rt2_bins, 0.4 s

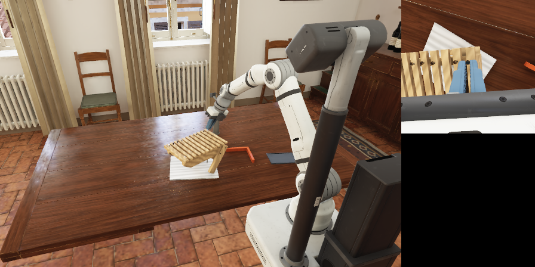R 671 198 193, 21 36 -91, 38 -89 -26, 6. Base. Camera -505 575 874, 83 -23 -50, -27 -96 0

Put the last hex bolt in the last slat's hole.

0 128 128 127 128 128 128 255 128 128 128
